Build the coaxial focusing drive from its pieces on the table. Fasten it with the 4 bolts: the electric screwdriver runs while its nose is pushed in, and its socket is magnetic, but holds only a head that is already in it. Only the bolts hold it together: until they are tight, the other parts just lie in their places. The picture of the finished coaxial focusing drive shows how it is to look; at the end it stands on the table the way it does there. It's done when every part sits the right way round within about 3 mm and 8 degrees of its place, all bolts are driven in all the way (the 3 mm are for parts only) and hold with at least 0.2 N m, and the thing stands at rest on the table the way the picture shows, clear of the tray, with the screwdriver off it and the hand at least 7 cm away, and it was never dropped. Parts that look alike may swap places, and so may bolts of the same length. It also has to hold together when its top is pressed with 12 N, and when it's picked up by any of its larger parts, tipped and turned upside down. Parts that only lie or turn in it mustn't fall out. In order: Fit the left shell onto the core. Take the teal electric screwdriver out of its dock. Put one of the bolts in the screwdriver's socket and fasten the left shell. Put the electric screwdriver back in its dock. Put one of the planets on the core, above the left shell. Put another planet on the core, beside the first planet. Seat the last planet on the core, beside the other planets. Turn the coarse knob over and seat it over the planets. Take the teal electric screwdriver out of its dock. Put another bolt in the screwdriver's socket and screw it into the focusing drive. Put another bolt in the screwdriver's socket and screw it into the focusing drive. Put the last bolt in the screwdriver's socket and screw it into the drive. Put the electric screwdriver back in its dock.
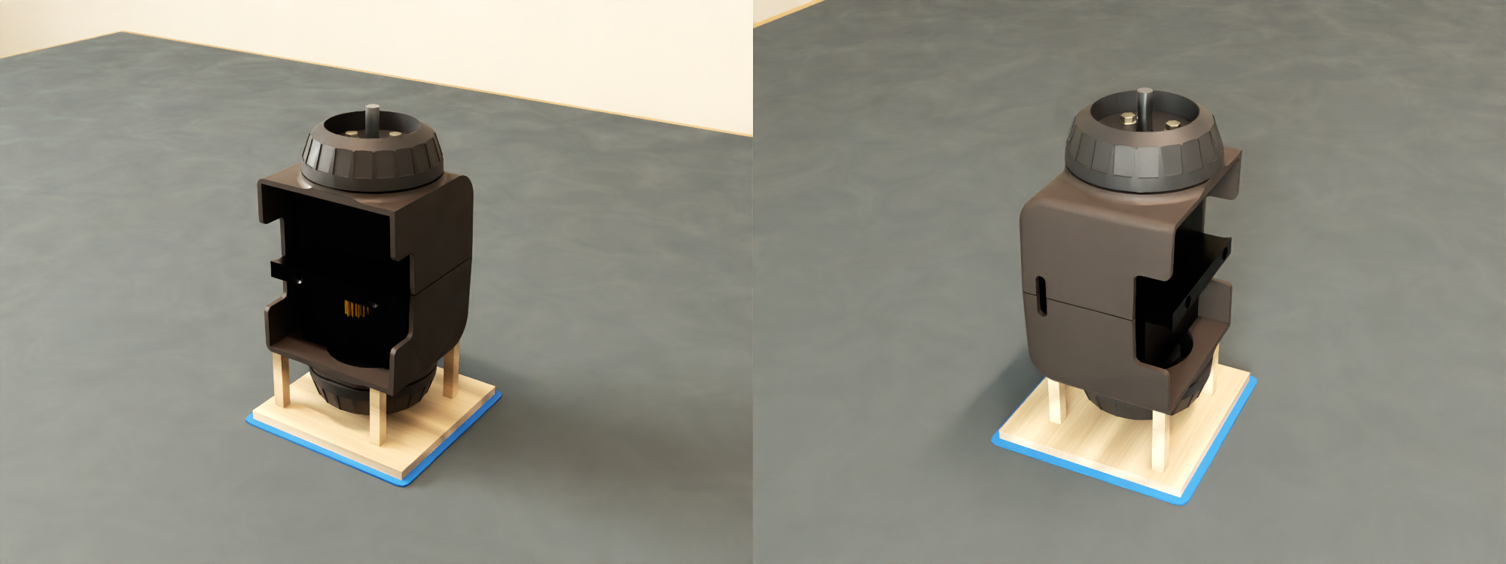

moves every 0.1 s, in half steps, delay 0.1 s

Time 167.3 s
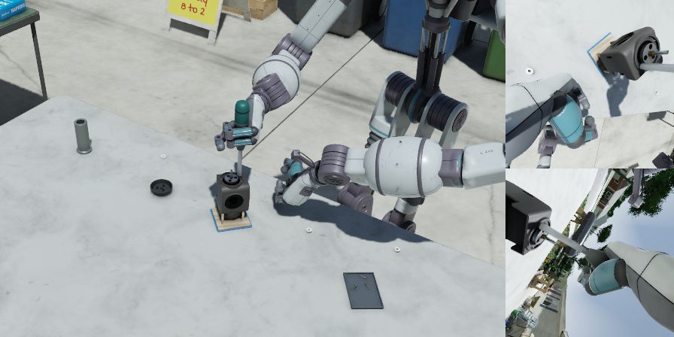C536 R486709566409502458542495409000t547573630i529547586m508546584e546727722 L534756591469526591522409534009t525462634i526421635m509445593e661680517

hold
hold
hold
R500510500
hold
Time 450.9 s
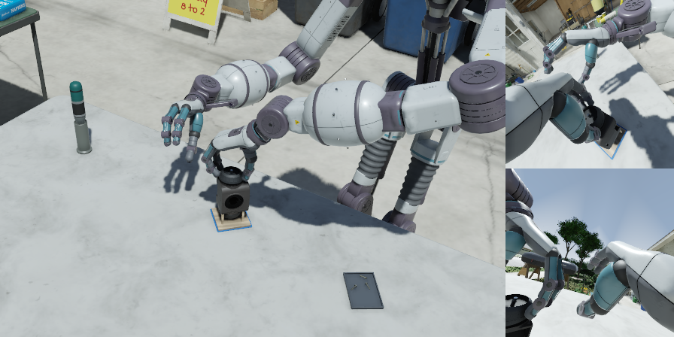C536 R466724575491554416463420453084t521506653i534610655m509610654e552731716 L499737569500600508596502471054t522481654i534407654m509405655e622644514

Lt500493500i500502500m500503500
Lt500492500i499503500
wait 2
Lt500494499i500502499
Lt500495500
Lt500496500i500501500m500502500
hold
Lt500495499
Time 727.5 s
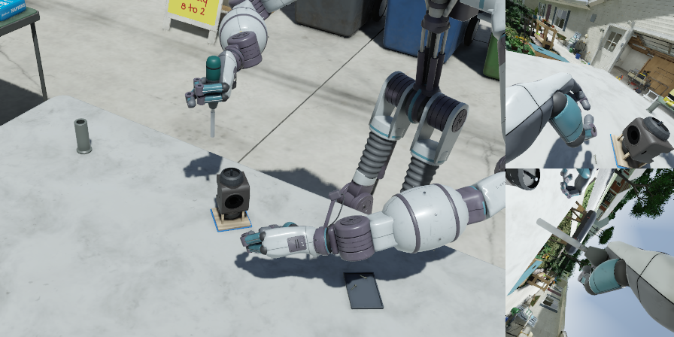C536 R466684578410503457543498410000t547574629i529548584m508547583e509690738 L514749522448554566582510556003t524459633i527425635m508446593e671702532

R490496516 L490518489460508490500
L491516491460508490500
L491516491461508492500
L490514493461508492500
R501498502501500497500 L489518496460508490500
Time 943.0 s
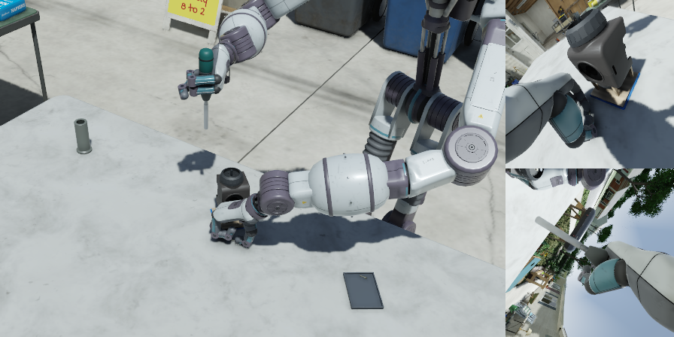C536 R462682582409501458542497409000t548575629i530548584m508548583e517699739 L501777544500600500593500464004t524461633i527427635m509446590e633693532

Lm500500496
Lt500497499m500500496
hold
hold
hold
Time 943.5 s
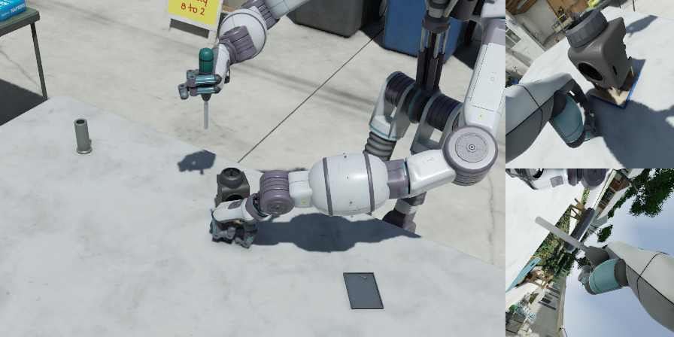C536 R462682582409501458542497409000t548575629i530548584m508548583e517699739 L501777544500600500593500464003t524460633i527428636m509446584e633693532

Ri501507489
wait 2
L504500498
L505500496500494500500
L508500489500480500500t500497499
L510498484500468500500t500498500i500502500
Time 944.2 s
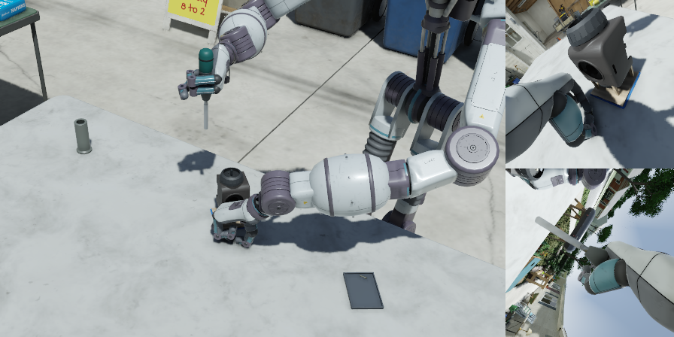C536 R462682582409501458542497409000t548575629i530548584m508548583e517699739 L501777543500600500594500467000t524458632i528431635m509446584e633693532

L516498482500462500500t500498500e533502491
R502500499500500500500m501508490 L495500509500514500500e490498502
R500500500i500507489 Lt500498500i500502500
hold
Rm500508490 L500500500500502500500t500498500
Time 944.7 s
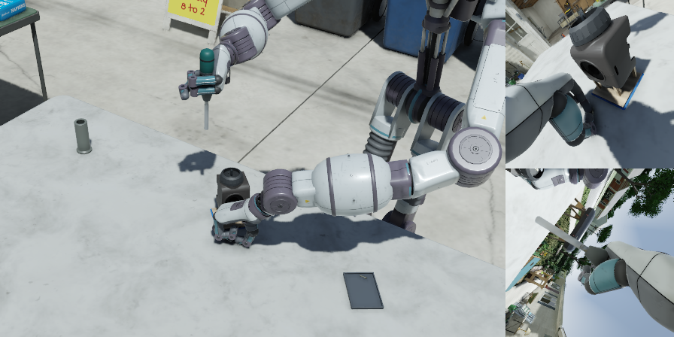C536 R462682582409500458542497409000t548575629i529548584m508548583e517700739 L502777543501600500596499471000t524455633i528433635m509446584e634693531

Lt500498499i500502499
Ri501507489
L500500500t500498500
Li500501500
Rm500508490
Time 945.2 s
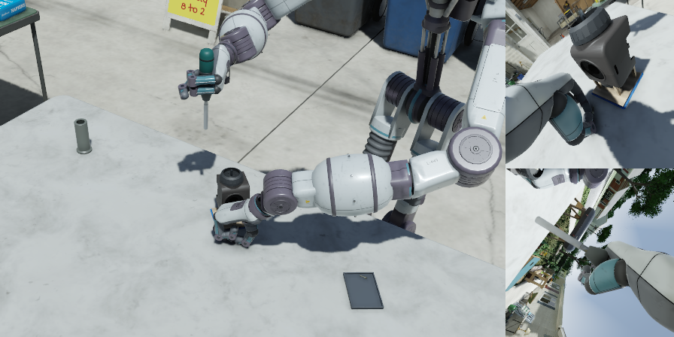C536 R462682582409500458542497409000t548575629i529548584m508548583e517700739 L502777543500600500596500470000t524453632i528435634m509446584e635693531

hold
Li500502500
Lt500499500
Lt500498499
Li500502499
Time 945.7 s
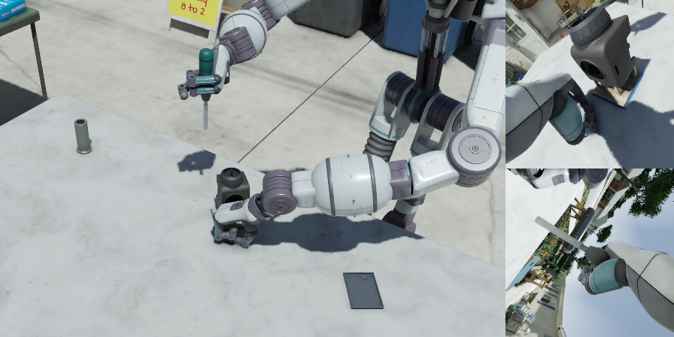C536 R462682582409500458542497409000t548575629i529548584m508548583e517700739 L501777543500600500596500470000t524453633i528436635m509446584e634693531

hold
hold
hold
hold
hold
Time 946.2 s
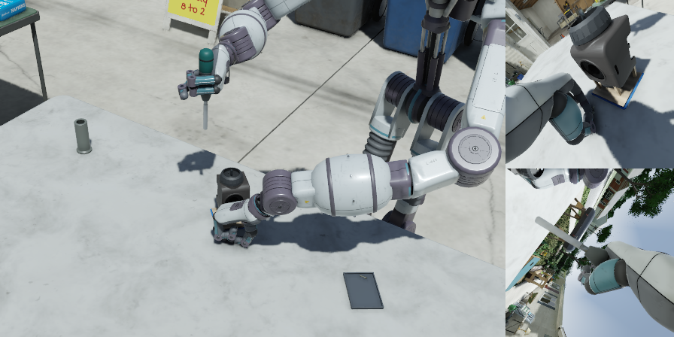C536 R462682582409500458542497409000t548575629i529548584m508548583e517700739 L501777543500600500596500470000t524453632i528436635m509446584e634693531

hold
Ri501507489
Rm499508490
hold
hold
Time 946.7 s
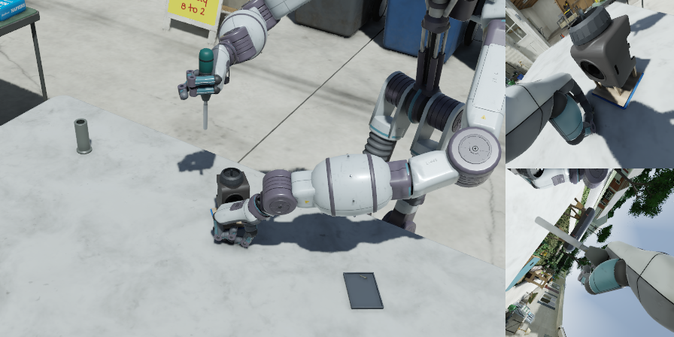C536 R462682582409500458542497409000t548575629i529548584m507548583e517700739 L501777543500600500596500470000t524453632i528436635m509446584e634693531

Rm500508490
hold
hold
hold
hold
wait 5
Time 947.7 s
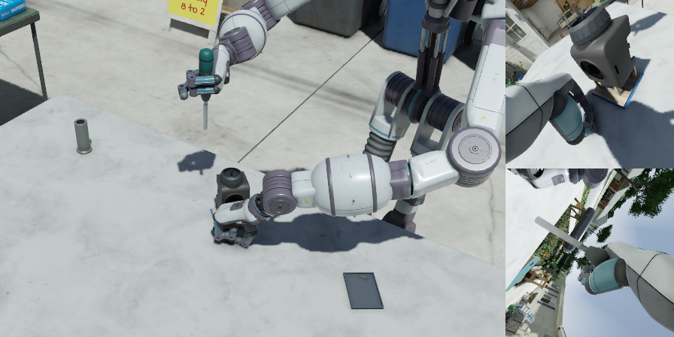C536 R462682582409500458542497409000t548575629i529548584m507548583e517700739 L501777543500600500596500470000t524453632i528436635m509446584e634693531

hold
Rm501508490
hold
Ri502507489
hold
Rm500508490
Ri501507489
hold
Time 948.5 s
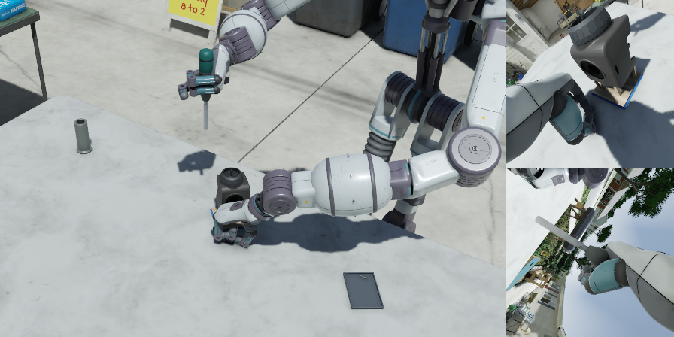C536 R462682582409500458542497409000t548575629i530548584m508548583e517700739 L501777543500600500596500470000t524453632i528436635m509446584e634693531

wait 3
Rm499508490
hold
Ri501507489
L500498500t500498500
L500494500
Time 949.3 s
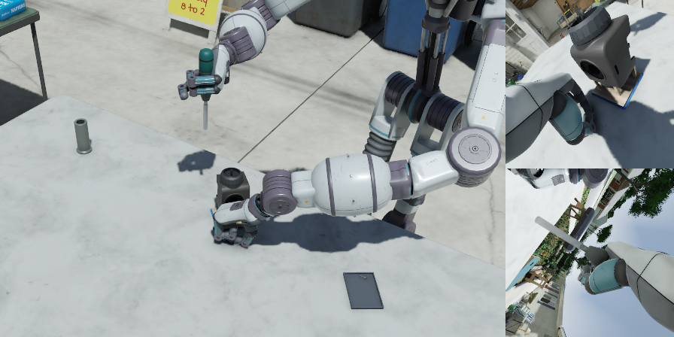C536 R462682582409500458542497409000t548575629i530548584m507548583e517700739 L501777543500600500596500470000t524453632i528436635m509446584e634693531

L500490500
Rm500508490 L500484500
Ri501507489 L502480499
L501476497t500501500i500497500m500500502
L501476497t500507501i499490501m500500506
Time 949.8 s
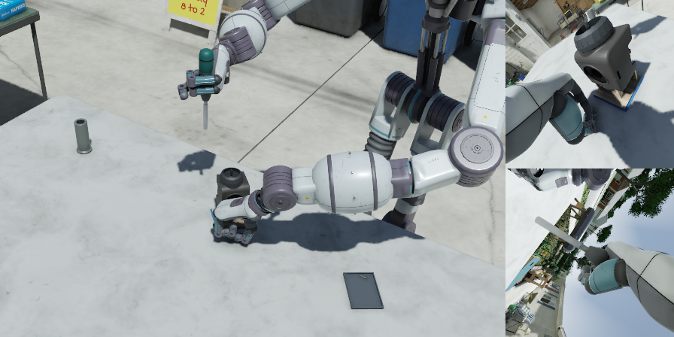C536 R462682582409500458542497409000t548575629i530548584m507548583e517700739 L501773543500600500595500470000t524452633i528436635m509446584e635692530

L500478500t500510500i498487500
L500484500i498489500m500500507
hold
Ri500507489 L500498500i500498500
hold
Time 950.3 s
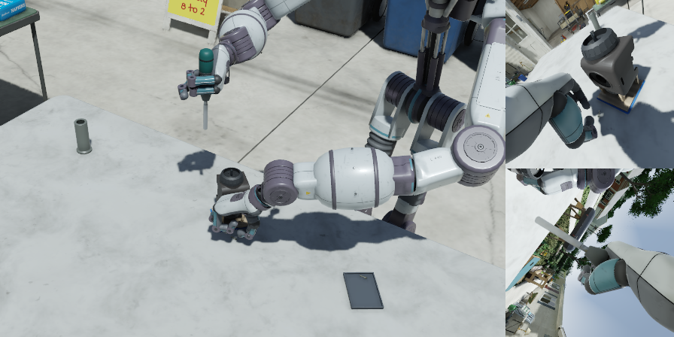C536 R462682582409500458542497409000t548575629i529548584m507548583e517700739 L501769542500600500596500470008t524462633i526421635m509446593e636690529

hold
Ri501507489
hold
hold
Rm501508490
hold
hold
hold
hold
Rm500508490
Ri501507489
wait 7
Rm499508490
hold
hold
hold
hold
Rm500508490
hold
hold
hold
hold
hold
hold
Rm501508490
hold
hold
hold
hold
Rm500508490
hold
Ri502507489
hold
hold
Ri501507489
Rm499508490
hold
hold
hold
Ri501507489
L501500502500494500500t500497500i500503500
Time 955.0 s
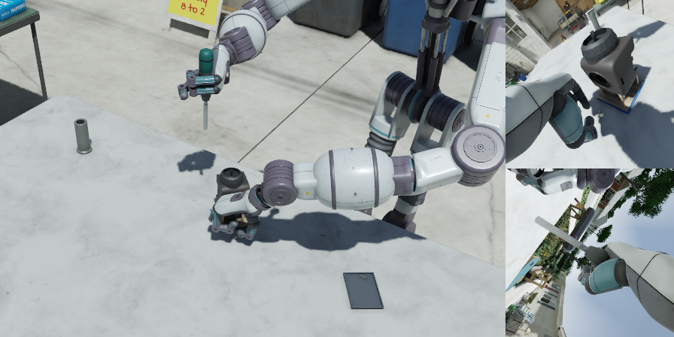C536 R462682582409500458542497409000t548575629i530548584m507548583e517700739 L501769542500600500596500470009t524463633i526421635m509446593e636690529

L500498504500486500500i500502499m500500499
L500498504500476500500t500496499i500502499m500500496
Rm500508490 L500498504500466500500i500501499
L501498506498460501500i500501500m500500496
L500496509498460501500m500500496
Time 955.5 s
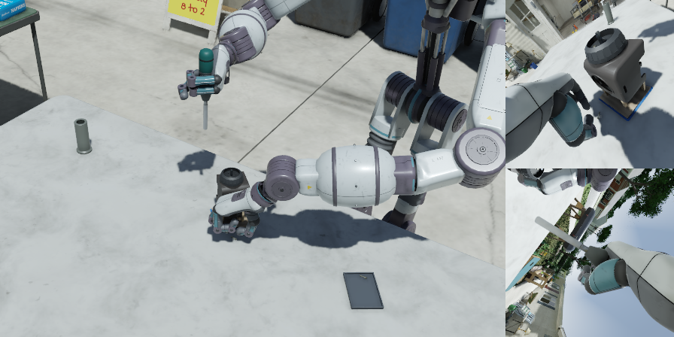C536 R462682582409500458542497409000t548575629i530548584m507548583e517700739 L501769543501600501599499489003t524458632i527424634m509446589e637692530

L499496507498460501500t500499500i500501500m500500496
L500498504498460501500i500501500m500500496
L501498506498460501500t500502501i500500501m499500507
L501498506498458501500t500502501e500528524
L499498507498458501500
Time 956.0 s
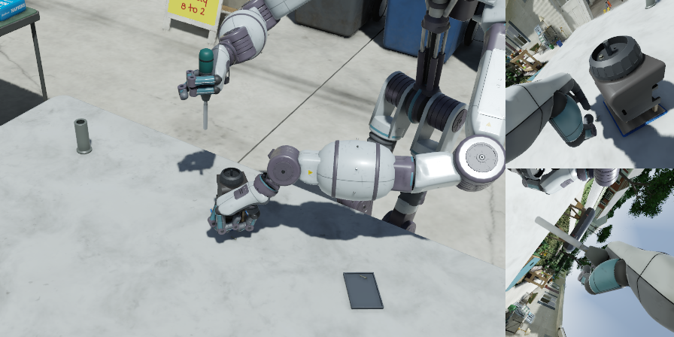C536 R462682582409500458542497409000t548575629i530548584m507548583e517700739 L501769545500600500597500524003t524458633i527424635m508446589e640699535

L499498507497460499500
L500498509497464499500
Rm500508490 L500498504497470499500
L500500504500482500500
L501500502500492500500
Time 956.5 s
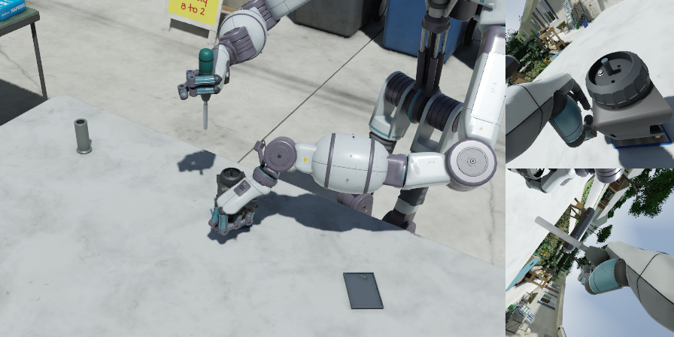C536 R462682582409500458542497409000t548575629i530548584m508548583e517700739 L501768546500600500585500553004t524459633i527424635m508446593e639706541

Ri500507489
hold
L500500500
Ri501507489
Rm501508489
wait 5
Rm500508490
hold
hold
Ri501507489
hold
hold
hold
Rm500508490
hold
hold
hold
Rm499508490
hold
hold
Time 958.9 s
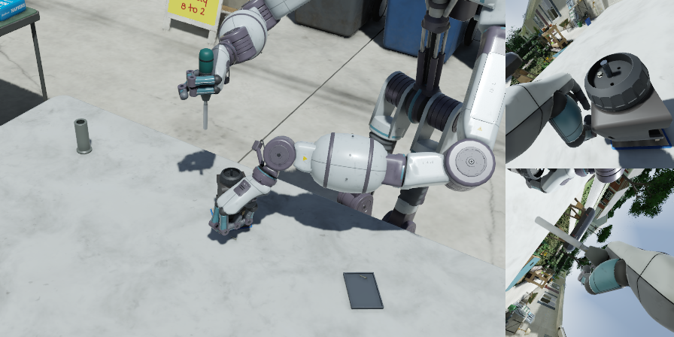C536 R462682582409500458542497409000t548575629i529548584m507548583e517700739 L501768546500600500584500554004t524459633i527424635m508446593e638707542

hold
hold
Rm500508490
hold
hold
hold
hold
hold
Rm501508490
hold
hold
hold
hold
hold
Rm500508489
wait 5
Rm499508490
hold
Ri502507489
L500506500
L500524500
Ri501507489m500508490 L503536501
L503536501
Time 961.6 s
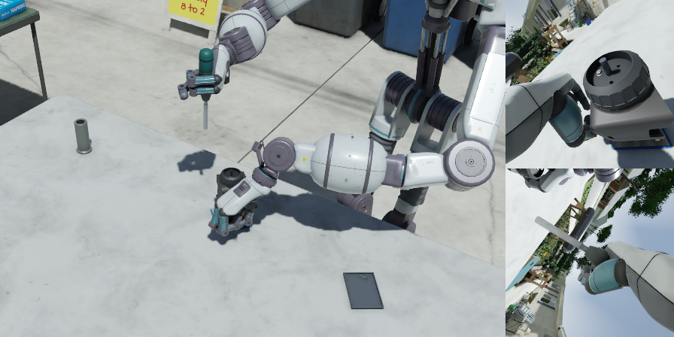C536 R462682582409500458542497409000t548575629i530548584m507548583e517700739 L501770546500600500584500554004t524459633i527424635m508446593e638707543

L501524502498500501500
L501516502
L500512500
L499508498
hold
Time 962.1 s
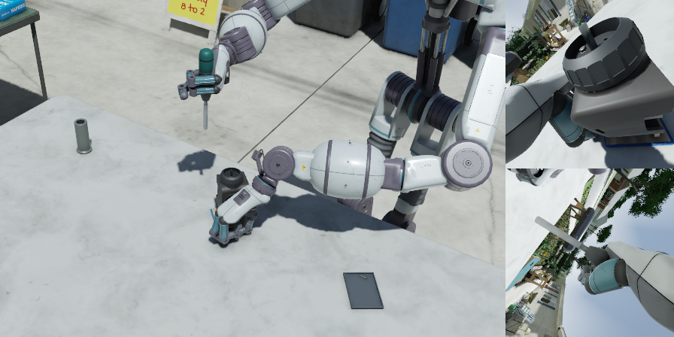C536 R462682582409500458542497409000t548575629i530548584m507548583e517700739 L501776546500600499584500554004t524459633i527424635m508446593e638709545

L500502500
Rm500508490
hold
hold
hold
Ri501507489
Li499499501
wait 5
L502504499
Lt500497500i500502500
Lt500498500i500501500
Lt500497499i500503499m501500498
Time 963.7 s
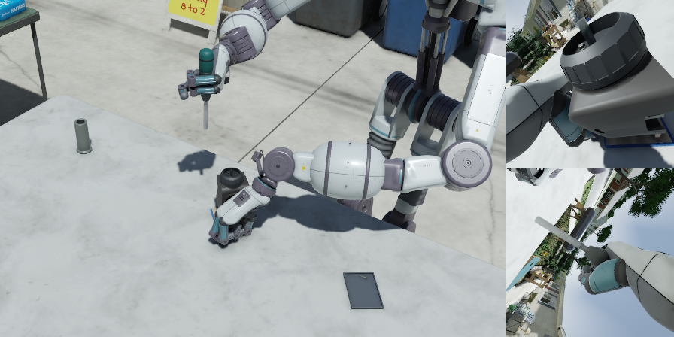C536 R462682582409500458542497409000t548575629i530548584m508548583e517700739 L501777546499600499584501554003t524458633i527425635m508446593e638709545

Lt501496498i501505498m501501496
Rm501508490 L500504500t501496498
L500502500t501497499i501503499m500500496
Ri500507489 Lt500498500i500502500m500500496
Lt500498500i500502500m500500496
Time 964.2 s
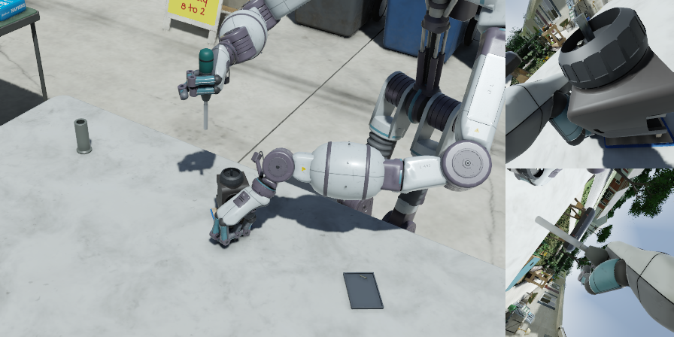C536 R462682582409500458542497409000t548575629i530548584m508548583e517700739 L501777546500600499584501554000t525454631i528429633m509446588e638709545

Rm500508490 Lt500499500i500501501m500500496
Ri501507489 Lt500498499i500502500m500500496
Lt500498500i500503500m500500496
L503502501t500498500m500499497
L503504501i500501501m500499498
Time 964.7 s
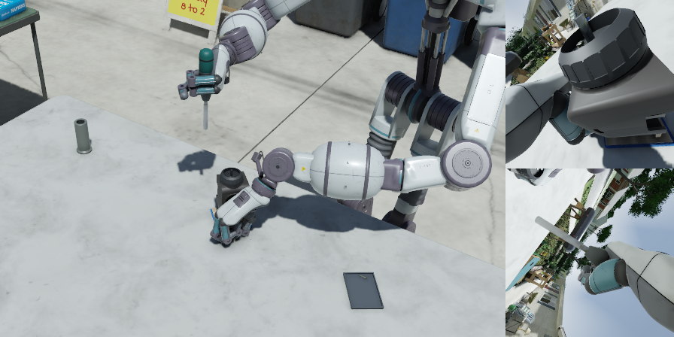C536 R462682582409500458542497409000t548575629i529548584m508548583e517700739 L501777546500600499584501554000t525451631i528432633m509446581e638709545

Lt500497500i500502500m500498498e498494496
Rm500508489
Li500503499
Lt500498499
Li500503500
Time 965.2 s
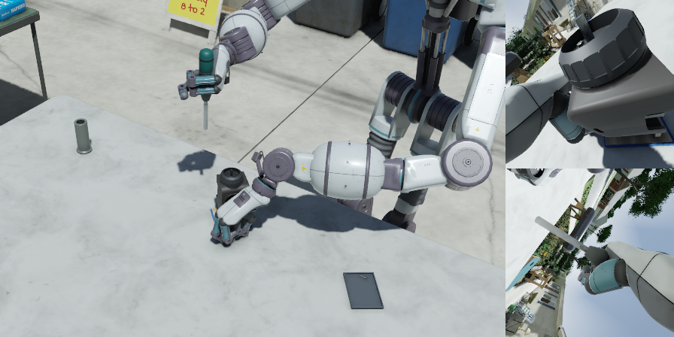C536 R462682582409500458542497409000t548575629i529548584m508548583e517700739 L501777546499600499584501554000t525449632i528432634m509444579e638708545

Rm499508490 Lt499500500i500501500m500501502
Li500502500m500501503
L502504499t500499500
L502500499m500500502
L502496499m500500502
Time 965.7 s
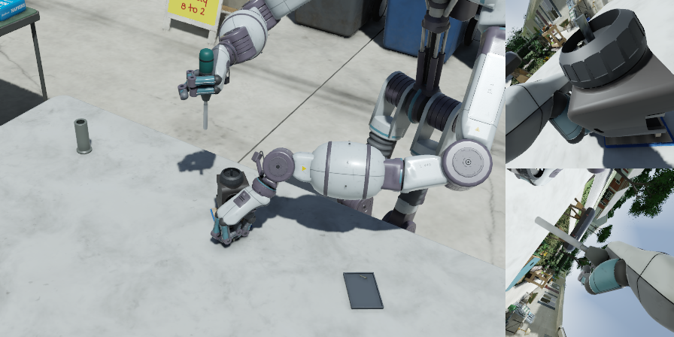C536 R462682582409500458542497409000t548575629i529548584m507548583e517700739 L501777546499600499584501554000t524450632i528433634m509445581e638708545

Rm500508490 L500488500
L500480500
L500476500t500498499i500502499
L502478499t501497499i501503499m500500499
L500478500m500500498
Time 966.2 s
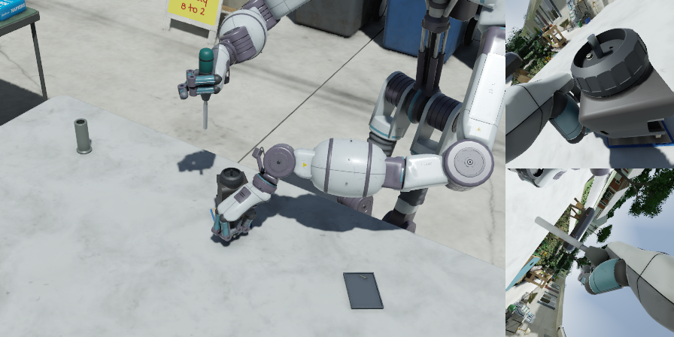C536 R462682582409500458542497409000t548575629i529548584m507548583e517700739 L502774546500600499584501554000t524450632i528433634m509445583e638708544

L500480500
Rm501508490 L501490502t500496498i500504498m500499498
Lt500497499i500503499
hold
Lt501496498i501504498m500500499
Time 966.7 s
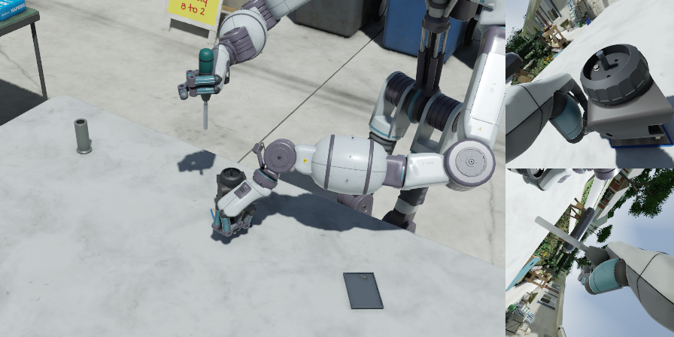C536 R462682582409500458542497409000t548575629i529548584m508548583e517700739 L502770546500600499584501554000t524449633i528434635m509444580e639707543

Ri501507489 L500500500t501495498
Lm500500499
hold
Rm500508489 Lm500500499
hold
hold
hold
hold
Rm499508490
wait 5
Rm500508490
hold
hold
hold
Ri502507489
hold
Rm500508489
Ri501507489
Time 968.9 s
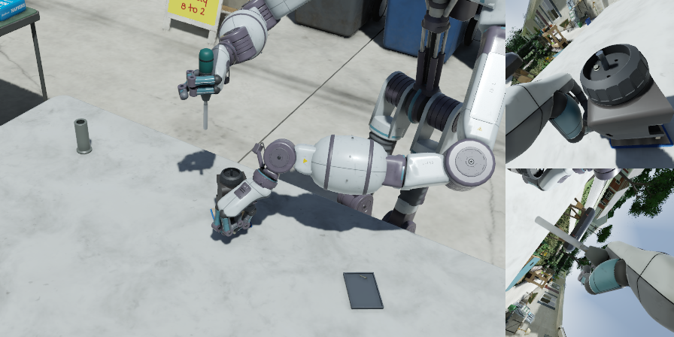C536 R462682582409500458542497409000t548575629i530548584m508548583e517700739 L502770546500600499584501554000t524449633i528433635m509444579e638707543

hold
hold
Rm500508490
hold
hold
hold
hold
Lt502496498
hold
Ri501507489
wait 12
L500492500
Ri500507489 L500480500
